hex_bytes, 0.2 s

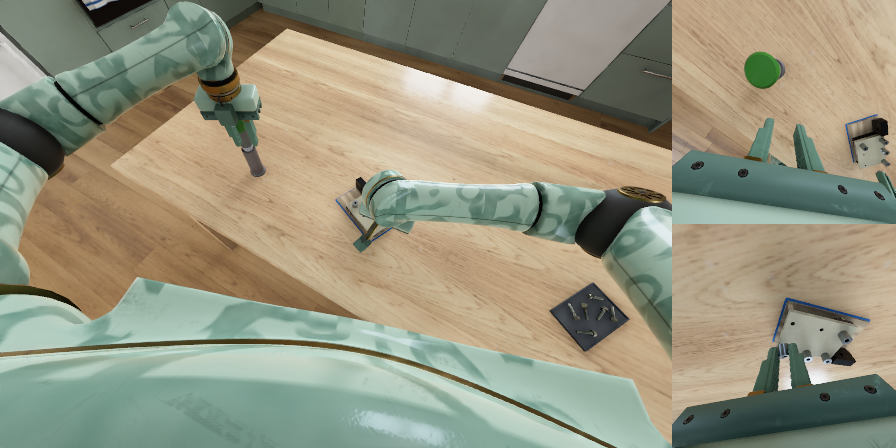R 124 523 279, 18 93 31, -89 2 45, 15. L -210 411 433, 0 100 0, 100 0 0, 29. Base. Camera 603, 0 89 46, 100 0 0

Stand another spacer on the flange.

7FE8CE7FD7B7657755FFF800800800800800800BD3800800800
